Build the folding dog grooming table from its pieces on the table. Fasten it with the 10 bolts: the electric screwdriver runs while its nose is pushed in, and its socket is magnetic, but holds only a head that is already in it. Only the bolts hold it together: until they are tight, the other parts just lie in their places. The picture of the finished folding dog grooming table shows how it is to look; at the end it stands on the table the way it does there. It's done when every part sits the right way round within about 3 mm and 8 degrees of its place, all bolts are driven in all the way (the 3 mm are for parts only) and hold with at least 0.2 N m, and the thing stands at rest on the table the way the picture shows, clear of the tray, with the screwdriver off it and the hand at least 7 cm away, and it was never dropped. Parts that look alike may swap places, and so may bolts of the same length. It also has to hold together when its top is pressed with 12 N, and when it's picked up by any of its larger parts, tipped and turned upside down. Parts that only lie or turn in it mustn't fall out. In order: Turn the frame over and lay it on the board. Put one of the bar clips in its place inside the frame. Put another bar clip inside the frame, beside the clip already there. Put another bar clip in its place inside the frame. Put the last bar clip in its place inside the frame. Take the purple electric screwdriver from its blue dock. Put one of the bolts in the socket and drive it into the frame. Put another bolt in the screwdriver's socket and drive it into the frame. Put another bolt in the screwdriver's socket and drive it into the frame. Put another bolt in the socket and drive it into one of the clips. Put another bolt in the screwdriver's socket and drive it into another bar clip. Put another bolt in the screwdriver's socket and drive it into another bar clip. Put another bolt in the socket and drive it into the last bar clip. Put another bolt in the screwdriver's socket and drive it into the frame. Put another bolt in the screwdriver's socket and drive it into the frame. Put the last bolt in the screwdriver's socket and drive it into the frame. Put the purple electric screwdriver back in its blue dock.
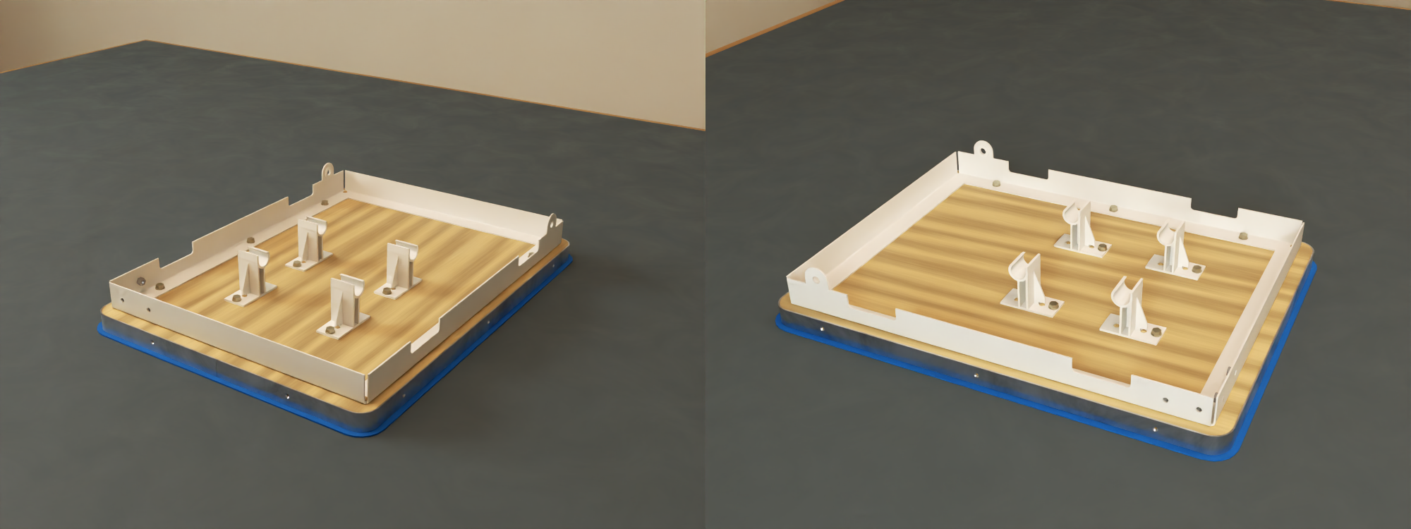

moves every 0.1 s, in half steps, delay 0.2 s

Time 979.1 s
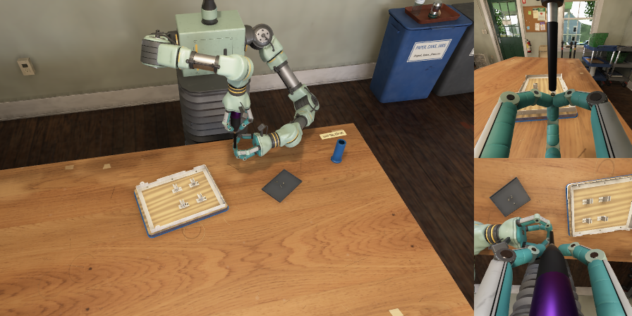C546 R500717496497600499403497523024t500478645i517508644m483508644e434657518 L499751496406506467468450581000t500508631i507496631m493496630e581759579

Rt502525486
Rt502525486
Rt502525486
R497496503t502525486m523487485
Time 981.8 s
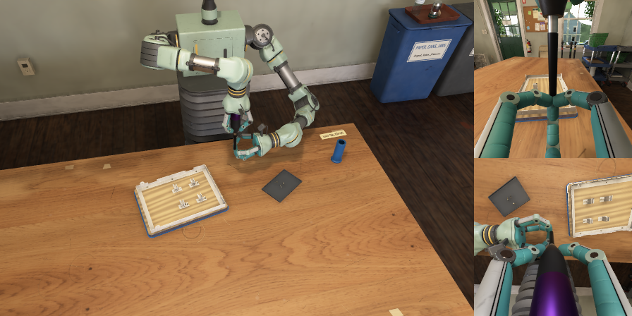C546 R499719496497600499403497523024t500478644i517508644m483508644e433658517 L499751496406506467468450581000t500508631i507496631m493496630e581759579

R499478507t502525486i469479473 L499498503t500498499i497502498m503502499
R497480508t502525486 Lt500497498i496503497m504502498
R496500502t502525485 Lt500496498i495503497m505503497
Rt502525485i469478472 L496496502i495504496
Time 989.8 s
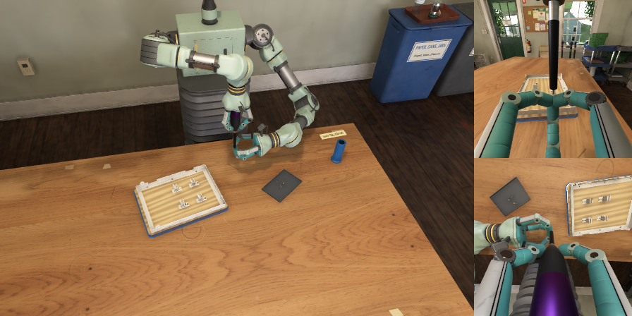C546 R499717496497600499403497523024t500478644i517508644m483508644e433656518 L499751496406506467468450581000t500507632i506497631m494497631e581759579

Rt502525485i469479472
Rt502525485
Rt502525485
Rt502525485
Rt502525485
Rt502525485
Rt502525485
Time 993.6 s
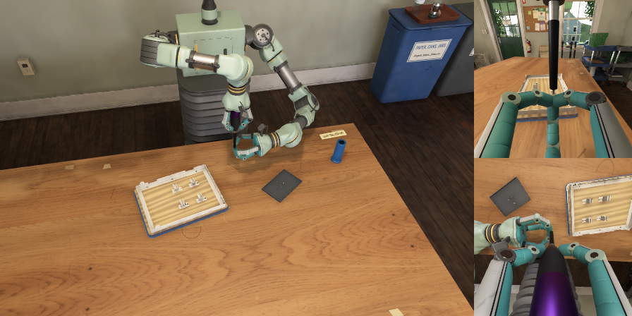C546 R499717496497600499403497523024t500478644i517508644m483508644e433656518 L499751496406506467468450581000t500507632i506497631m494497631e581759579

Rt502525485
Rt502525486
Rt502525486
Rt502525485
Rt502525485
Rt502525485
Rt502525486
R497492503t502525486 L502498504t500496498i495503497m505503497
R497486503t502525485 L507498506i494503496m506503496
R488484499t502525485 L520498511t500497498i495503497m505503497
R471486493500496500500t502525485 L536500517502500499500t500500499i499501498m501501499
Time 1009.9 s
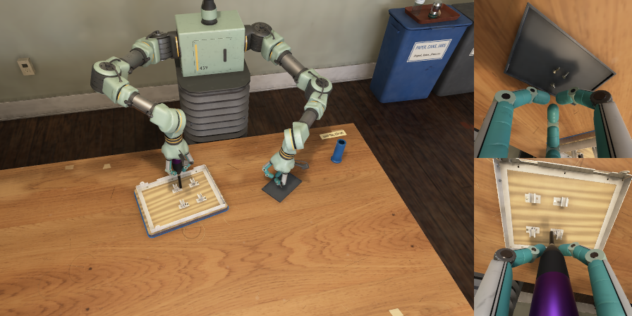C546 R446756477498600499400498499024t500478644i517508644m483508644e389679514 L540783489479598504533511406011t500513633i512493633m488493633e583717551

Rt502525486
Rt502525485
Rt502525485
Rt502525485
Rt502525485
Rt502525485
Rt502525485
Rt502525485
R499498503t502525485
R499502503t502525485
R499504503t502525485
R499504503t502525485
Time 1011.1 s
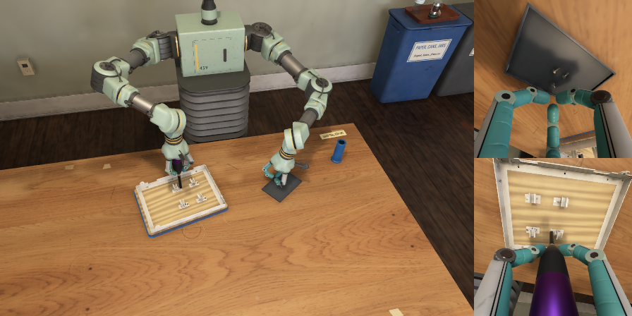C546 R446756477498600499400498499024t500478644i517508644m483508644e389679514 L540783489479598504533511406011t500513633i512493633m488493633e583717551

R499504503t502525486
R499506503t502525486
R499506503t502525485
R499506503t502525485m523487484
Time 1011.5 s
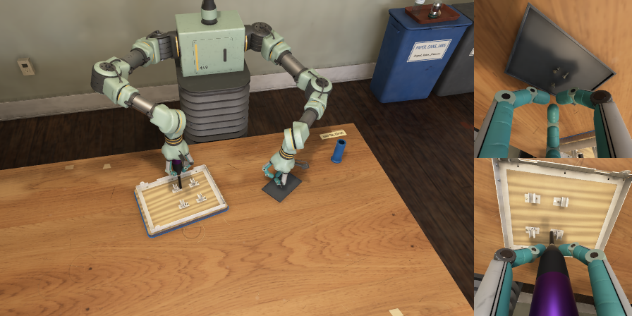C546 R446756477498600499400498499024t500478644i517508644m483508644e389680514 L540782489479598504533511406011t500513633i512493633m488493633e583717551

Rt502525486
R499506503t502525486
R499506503t502525485
Rt502525485
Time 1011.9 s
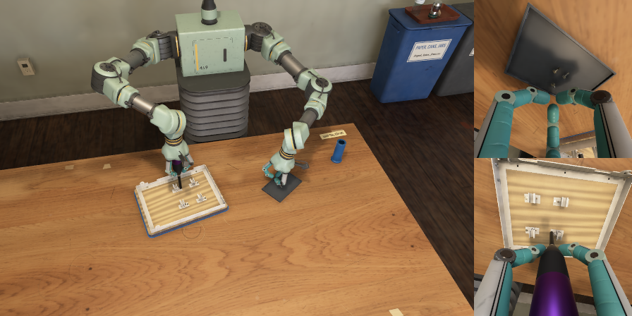C546 R446757477498600499400498499024t500478644i517508644m483509644e389680514 L540783489479598504533511406011t500513633i512493633m488493633e583717551

R499506503t502525485
Rt502525486
R499508503t502525485
Rt502525486
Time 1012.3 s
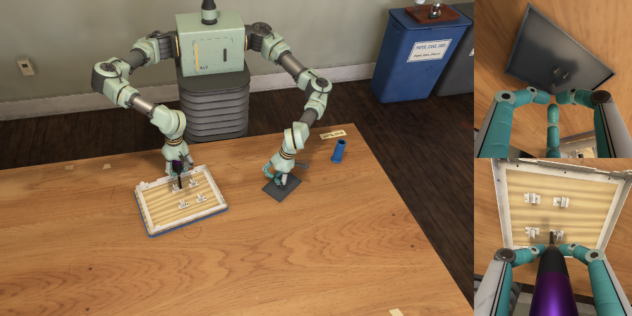C546 R446757477498600499400498499023t500478644i517508644m483509644e389680514 L540783489479598504533511406011t500513633i512493633m488493633e583717551

R499506503t502525485
Rt502525485
R499506503t502525486
Rt502525486
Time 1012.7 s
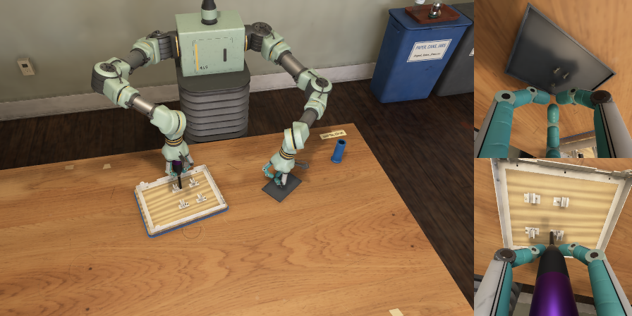C546 R446757477498600499400498499023t500478644i517508644m483509644e389681514 L540782489479598504533511406011t500513633i512493633m488493633e583717551

R499508503t502525486
Rt502525485
Rt502525485
Rt502525486
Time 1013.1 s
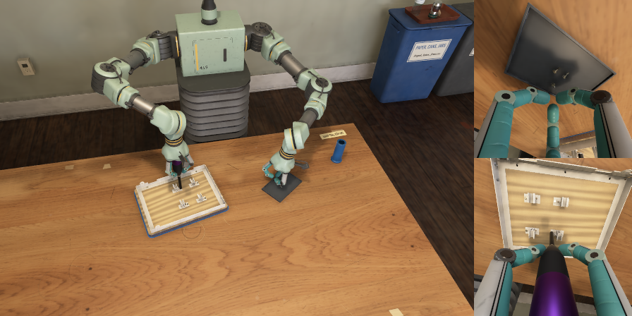C546 R446757477498600499400498499023t500478644i517508644m483509644e389681514 L540782489479598504533511406011t500513633i512493633m488493633e583717551

Rt502525486
R499508503t502525486
Rt502525486
Rt502525486
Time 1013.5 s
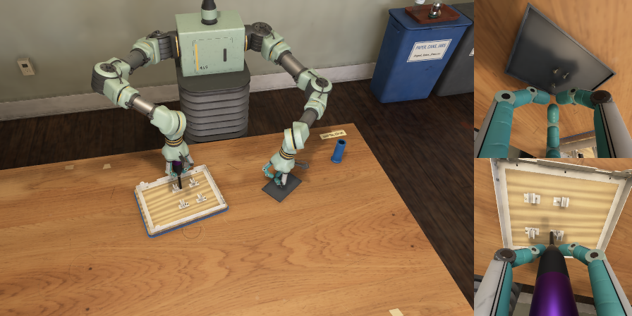C546 R446758477498600499400498499023t500478644i517508644m483509644e389681514 L540782489479598504533511406011t500513633i512493633m488493633e583717551

Rt502525486
Rt502525486
Rt502525486
R499508503t502525486
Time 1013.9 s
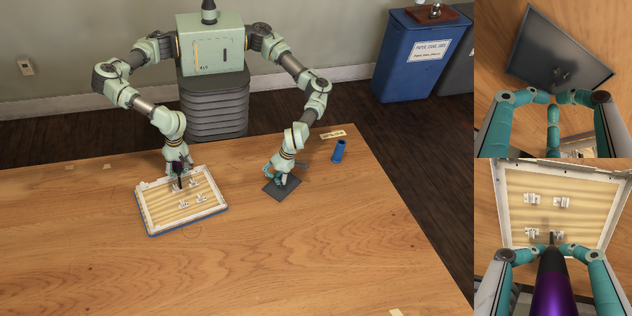C546 R446758477498600499400498499023t500478644i517508644m483509644e389681514 L540782489479598504533511406011t500513633i512493633m488493633e583717551

Rt502525486
Rt502525486
Rt502525486
Rt502525486
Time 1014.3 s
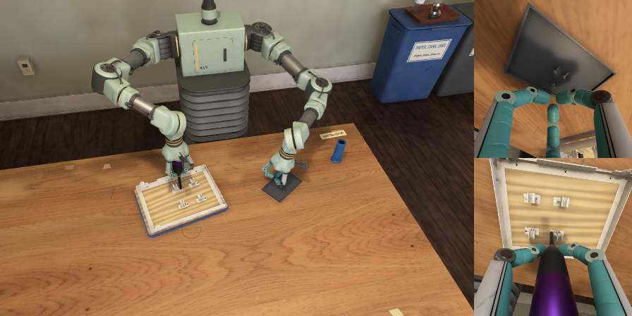C546 R446758477498600499400498499023t500478644i517508644m483509644e389681514 L540782489479598504533511406011t500513633i512493633m488493633e583717551

Rt502525486i469480474
Rt502525486i469479473
Rt502525486i469478472
Rt502525486
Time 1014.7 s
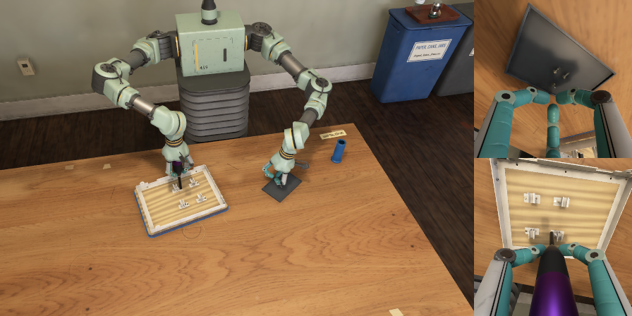C546 R446758477498600499400498499023t500478644i517508644m483509644e389681514 L540782489479598504533511406011t500513633i512493633m488493633e583717551

Rt502525485
Rt502525485
Rt502525485e497526497
Rt502525485
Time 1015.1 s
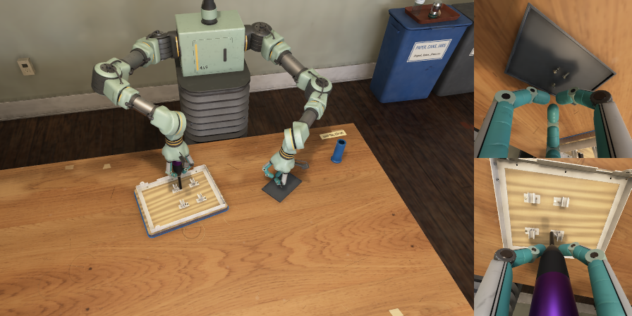C546 R446758477498600499400498499023t500478644i517508644m483509644e389681514 L540782489479598504533511406011t500513633i512493633m488493633e583717551

Rt502525486i469479473
Rt502525486
Rt502525486i469478472
Rt502525486
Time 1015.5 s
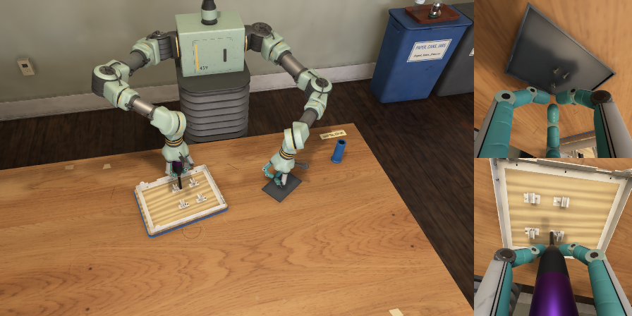C546 R446758477498600499400498499023t500478644i517508644m483509644e388683514 L540782489479598504533511406011t500513633i512493633m488493633e583717551

Rt502525485
Rt502525486
Rt502525485i469479472
Rt502525485
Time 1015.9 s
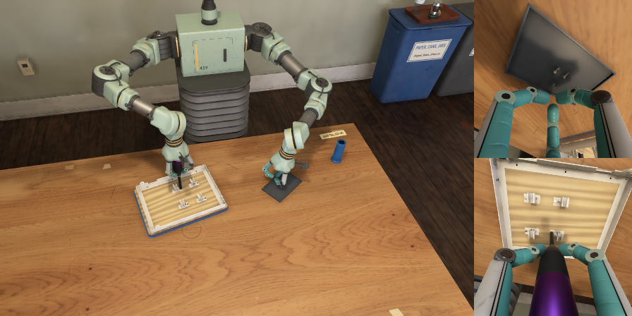C546 R446758477498600499400498499023t500478644i517508644m483509644e388683514 L540782489479598504533511406011t500513633i512493633m488493633e583717551

Rt502525485
Rt502525486
Rt502525486
Rt502525486
Rt502525485
Rt502525485m522486484
Rt502525486
Rt502525486
Rt502525486
Rt502525486
Rt502525486
Rt502525486
Rt502525486
Rt502525486
Rt502525486
Rt502525486
Rt502525486
Rt502525486
Rt502525486
Rt502525486
Rt502525486
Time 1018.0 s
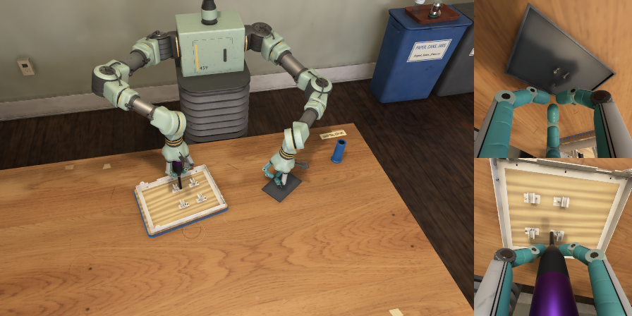C546 R446758477498600499400498499023t500478644i517508644m483509644e388683514 L540782489479598504533511406011t500513633i512493633m488493633e583717551

Rt502525486
Rt502525486
Rt502525486
Rt502525486
Rt502525486
Rt502525486
Rt502525486
Rt502525486
Rt502525486
Rt502525486
Rt502525486
Rt502525486
Rt502525486
Rt502525486
Rt502525486
R499502503t502525486 L501498502
R499496503t502525486
R499484503t502525486 L501500502
R499472503t502525486 L501502502
R499456503t502525485 L501506502
R501440502t502525485 L501506502
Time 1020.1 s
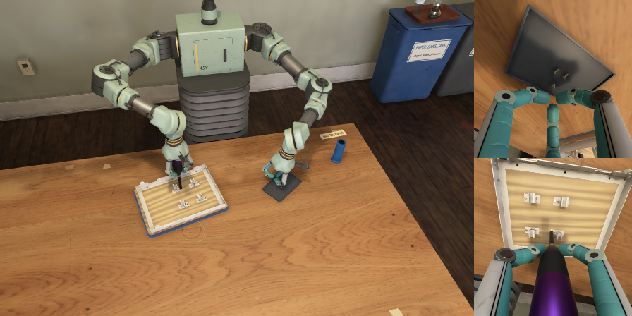C546 R446757477498600499400498499024t500478645i517508644m483508644e388683514 L541783489479598504533511406011t500513633i512493633m488493633e583717551

R500446504t502525485 L502508504
R501460502t502525486 L501508502
R501478502t502525486 L501510502
Rt502525486 L500510500
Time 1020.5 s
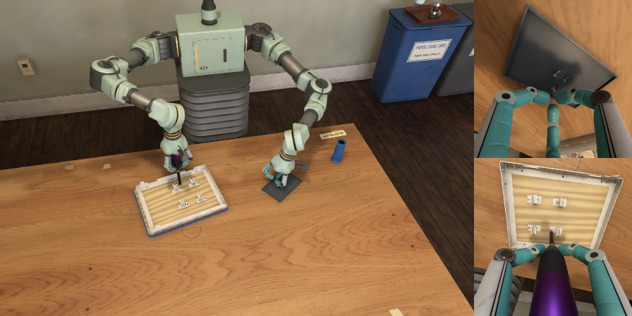C546 R446749477498600499400498499024t500478645i517508644m483508644e388678515 L541784489479598504533511406011t500513633i512493633m488493633e583718551

Rt502525485 L501510502
Rt502525485 L501512502
Rt502525485 L499512503
Rt502525486 L499512503
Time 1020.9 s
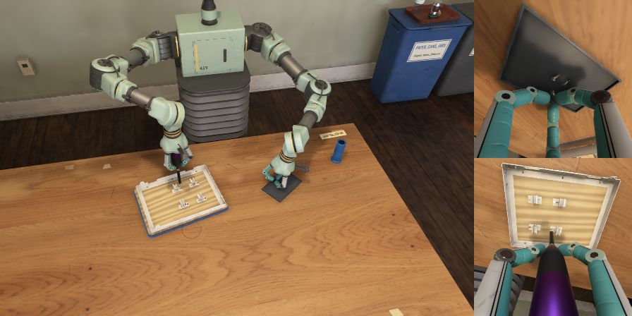C546 R446748477498600499400498499024t500478645i517508644m483508644e388677515 L541787489479598504533511406011t500513633i512493633m488493633e582719551

Rt502525486 L499508503
Rt502525485 L499504503
Rt502525485 Lt500499500i499501500m502501500
Rt502525486 Li498501499m502501499
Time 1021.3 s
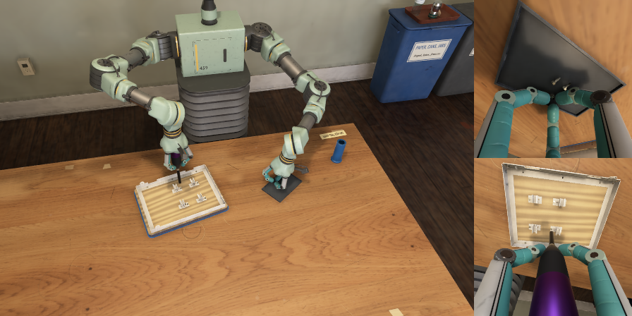C546 R446748477498600499400498499024t500478645i517508644m483508644e388677515 L541789489479598504533511406011t500513632i512493632m488493633e582720551

Rt502525486 Lt500497498i496503497m505503497
Rt502525485 L500502504t500495497i494504496m507504495
Rt502525485
Rt502525485 Lt500497499i496503498
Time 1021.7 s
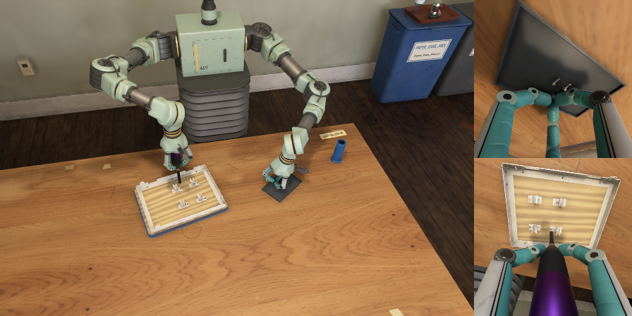C546 R446748477498600499400498499024t500478645i517508644m483508644e388677515 L541789489480598504533511406005t500511631i509495631m491495631e582721551

Rt502525486 Lt500500501i498501500m501500500
Rt502525486
Rt502525485 Lt500499500
Rt502525485
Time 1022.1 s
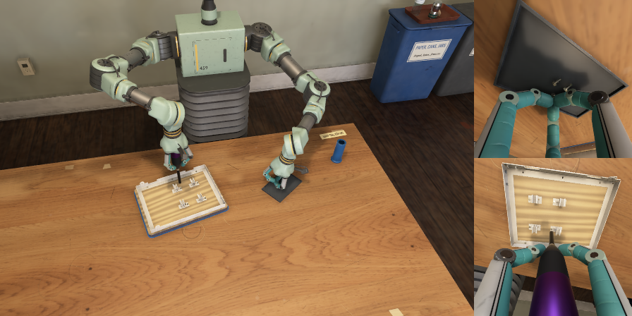C546 R446748477498600499400498499024t500478645i517508644m483508644e388677515 L541789489479598504533511406000t500509630i507496630m493496630e582721551

Rt502525485
Rt502525486 L501496502
Rt502525486 L499492503m502501500
Rt502525485 L499476503
Rt502525485 L499458503i498501499
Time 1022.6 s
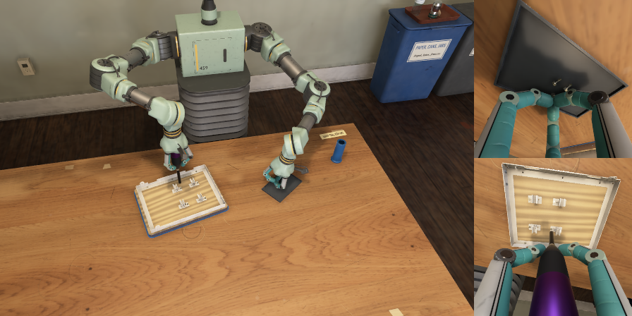C546 R446748477498600499400498499024t500478645i517508644m483508644e388677515 L541789489480598504533511406000t500509630i507496630m493496630e582721551

Rt502525485 L501448502t500498500
Rt502525486 L501450502
Rt502525486 L501464502m502501499
Rt502525485 L499480503i497502498
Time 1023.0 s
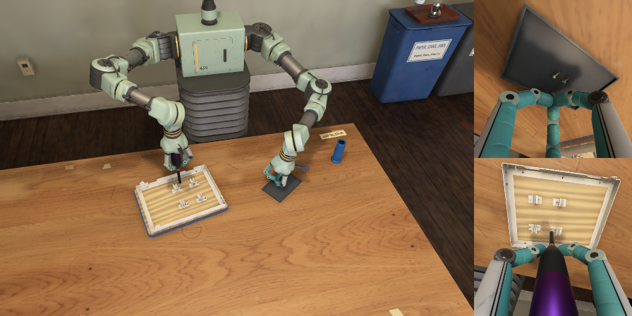C546 R446748477498600499400498499024t500478645i517508644m483508644e388677515 L541784489480598504533511406000t500509631i507496631m494497631e583718551

Rt502525485 Lt500498499
Rt502525485
Rt502525486
Rt502525486
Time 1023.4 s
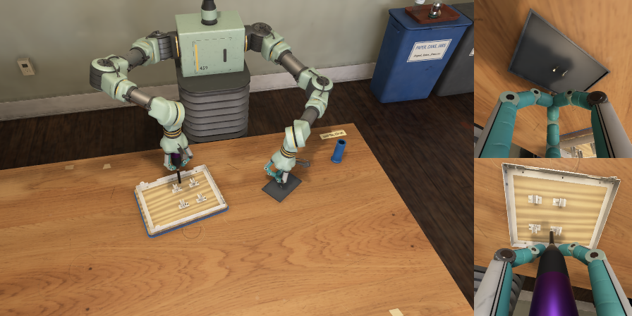C546 R446748477498600499400498499024t500478645i517508644m483508644e388677515 L541780489480598504533511406000t500508631i507496631m494496631e583715551

Rt502525485
Rt502525485
Rt502525485
Rt502525486
Rt502525485
Rt502525485
Rt502525485
Rt502525485
Rt502525485
Rt502525485
Rt502525485
Rt502525485
Rt502525485
Rt502525485
Rt502525485
Rt502525485
Rt502525485
Rt502525485
Rt502525485
Rt502525485
Rt502525485
Rt502525485
Rt502525485
Rt502525485
Rt502525485
Rt502525485
Rt502525485
Rt502525485
Rt502525485
Rt502525485
Rt502525485
R499494503t502525485 L501496502
R499486503t502525485 L501488502
R499474503t502525485 L502476504
R499454503t502525485 L502454504
R502434504t502525485 L499436503498504501500
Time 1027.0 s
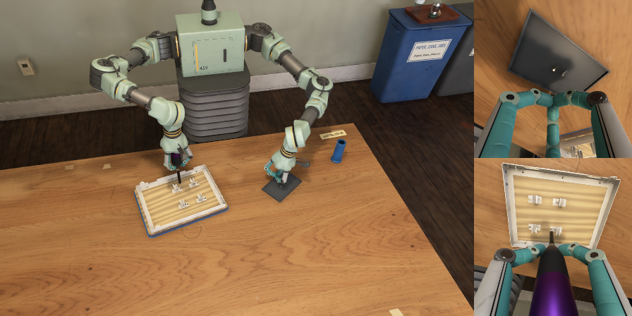C546 R446747477498600499400498499024t500478645i517508644m483508644e388677515 L541779489479598504533511406000t500508631i507496631m494496631e583715551

R510414507t502525485 L488422503490522511500
R523402512t502525486 L476420506479542522500
R545402522498502501500t502525486 L467434510468560532500
R566410530498504501500t502525485 L462450512461570535500
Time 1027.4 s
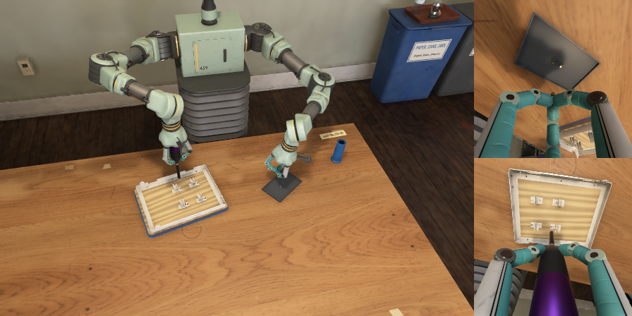C546 R446738477498600499400498499024t500478645i517508644m483508644e388672517 L541770489478598503530510405000t500508631i507496631m494496631e585710551

R586428537500504500500t502525485 L458468514454572534500
R596444541500506500500t502525486 L457476512449572533500e523544532
R604456542500506500500t502525486 L457482512445568533500
R605460541500506500500t502525486 L457484512441566530500
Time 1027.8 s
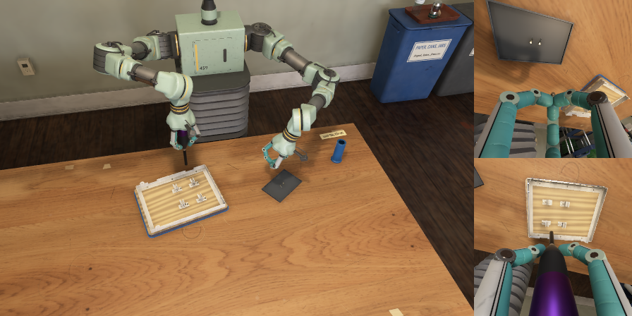C546 R456723481498600498400498501024t500478645i517508644m483508644e396662518 L534761490460591495491490401000t500508631i507496631m494496631e590711556

R606460543500506500500t502525485 L458486514438562527500
R606460543500506500500t502525486m523487485 L456488515435560526500
R602462543499506498500t502525486 L455488513430558524500
R598468540499506498500t502525485 L455488511427554523500
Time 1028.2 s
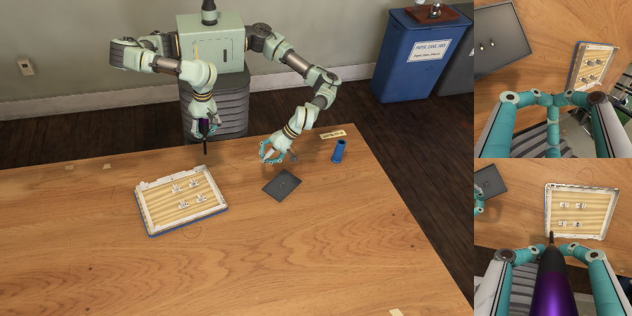C546 R474716488498600498400498505024t500478645i517508644m483508644e410658517 L526758491440579485459454421000t500508631i507496631m494496631e594719562

R584480537t502525485 L456488509424550520500
R571492532t502525485 L454490509421546519500
R545506522500502500500t502525485 L454490509418542518500
R523518512t502525485 L452490510416538517500
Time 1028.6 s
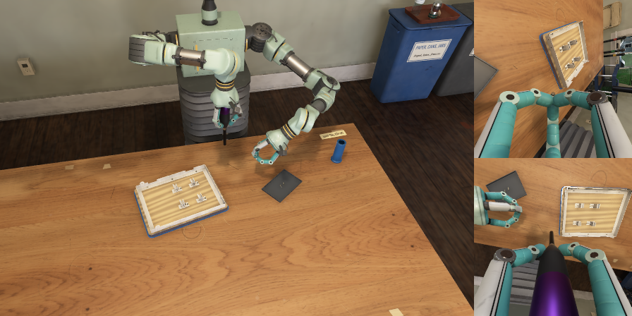C546 R492711495498600498400498508024t500478645i517508644m483508644e426655518 L518756493424562478447423465000t500508631i507496631m494496631e595728568

R505518507t502525485 L452490510413534516500
R499512503t502525485 L453490512413530516500
R498504501499500498500t502525485 L451490513412524514500
Rt502525485 L453490512412518514500
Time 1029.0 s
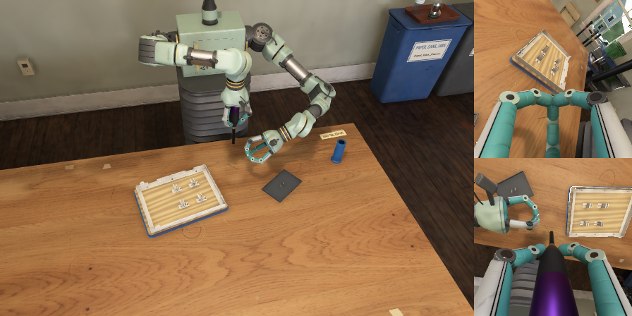C546 R498714498497600498400497509024t500478645i517508644m483508644e432656518 L510754494413541472453414519000t500508631i507496631m494496631e593739573

R499498503t502525485 L458492510420512511500
Rt502525485 L464492507432508510500
R496498502t502525485 L474494505450504506500
Rt502525485 L482494504467502504500
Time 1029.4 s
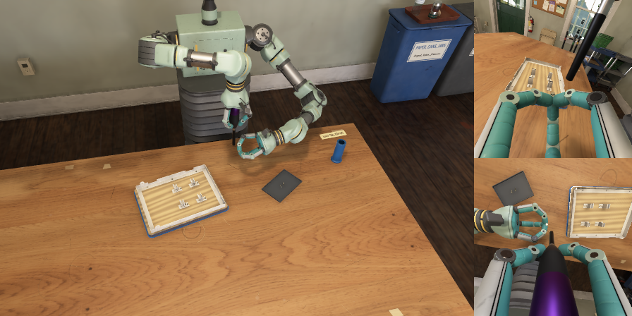C546 R498715497498600498400498509024t500478645i517508644m483508644e431657518 L502752495407517468465433565000t500508631i507496631m494496631e587752577

Rt502525485 L491496504
Rt502525485
Rt502525485
Rt502525485
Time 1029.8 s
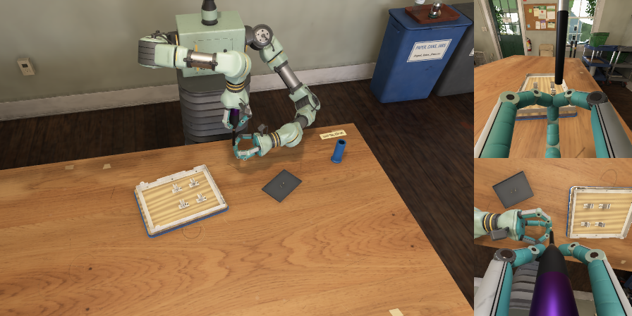C546 R498715497498600498400498509024t500478645i517508644m483508644e431657518 L499751495406507467468449580000t500508631i507496631m494496631e582758579

Rt502525485
Rt502525485
Rt502525485
Rt502525485
Rt502525485
Rt502525485
Rt502525485
Rt502525485
Rt502525485
Rt502525485
Rt502525485
Rt502525485
Rt502525485
Rt502525485
Rt502525485
Rt502525485
Rt502525485
Rt502525485
Rt502525485
Rt502525485
Rt502525485
Rt502525485
Rt502525485
Rt502525485
Rt502525485
Rt502525485
Rt502525485
Rt502525485
Rt502525485
Rt502525485
Rt502525485
Rt502525485
Rt502525485
Rt502525485
Rt502525485
Rt502525485
Rt502525485
Rt502525485
Rt502525485
Rt502525485
Rt502525485
Rt502525485
Rt502525485
Rt502525485
Rt502525485
Rt502525485
Rt502525485
Rt502525485
Rt502525485
Rt502525485
Rt502525485
Rt502525485
Rt502525485
Rt502525485
Rt502525485
Rt502525485
Rt502525485
Rt502525485
Rt502525485
Rt502525485
Rt502525485
Rt502525485
Rt502525485
Rt502525485
Rt502525485
Rt502525485
Rt502525485
Rt502525485
Rt502525485
Rt502525485
Rt502525485
Rt502525485
Rt502525485
Rt502525485
Rt502525485
Rt502525485
Rt502525485
Rt502525485
Rt502525485
Rt502525485m522486485
Rt502525485
Rt502525485
Rt502525485i468479472
Rt502525485
Rt502525485
Rt502525485i469479473
Rt502525485
Rt502525485i469479472
Rt502525485
Rt502525485
Rt502525485
Rt502525485
Rt502525485
Rt502525485m523487485
Rt502525485
Rt502525485
Rt502525485i469479473
Rt502525485
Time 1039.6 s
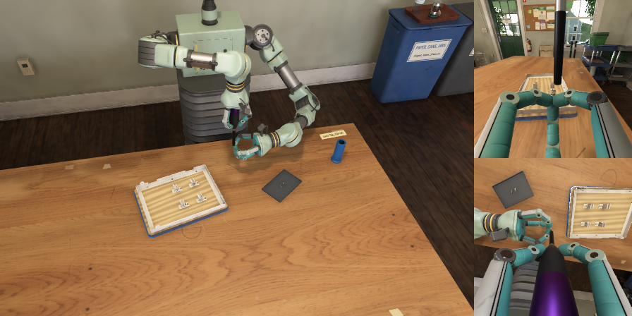C546 R498715497498600498400498509024t500478645i517508644m483508644e431657518 L499751496406507467468449580000t500508631i507496631m494496631e582758579

Rt502525485
Rt502525485
Rt502525485
Rt502525485
Rt502525485
Rt502525485
Rt502525485
Rt502525485
Rt502525485
Rt502525485
Rt502525485
Rt502525485
Rt502525485
Rt502525485
Rt502525485
Rt502525485
Rt502525485
Rt502525485
Rt502525485
Rt502526485
Rt502526485
Rt502525485
Rt502525485
Rt502525485
Rt502526485
Rt502526485
Rt502525485
Rt502525485
Rt502525485
Rt502526485
Rt502526485
R502500499500504500500t502525485
R505504496500508500500t502525485
R506506493500510500500t502525485
Rt502526485
Rt502526485
Rt502526485
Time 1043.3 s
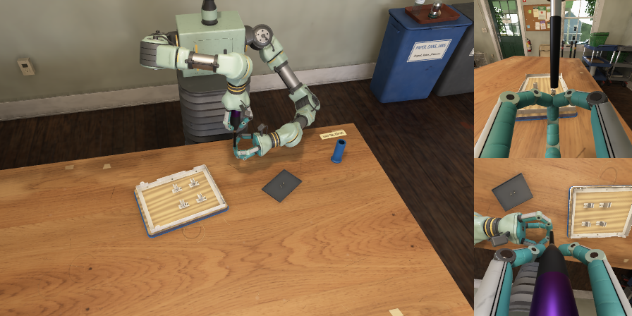C546 R499717496498600498401498513024t500478645i517508644m483508644e433658517 L499751496406507467468449580000t500508631i507496631m494496631e582758579

R497496503t502525485
Rt502525485
Rt502526485
Rt502526485
Rt502526485
Rt502525485
Rt502525485
Rt502526485
Rt502526485
Rt502526485
Rt502525485
Rt502526485
Rt502526485
Rt502526485
R497498503t502526485
R499500503t502526485
R499506503t502526485
R499510503t502526485
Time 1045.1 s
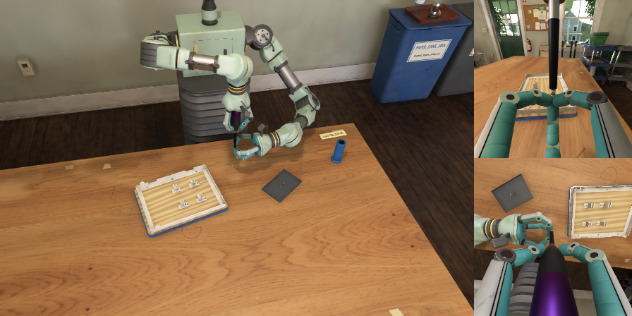C546 R500717496498600498401498514024t500478645i517508644m483508644e433658517 L499751496406507467468449580000t500508631i507496631m494496631e582758579

R497508503t502526485
Rt502526485
Rt502526485
R497496503t502526485
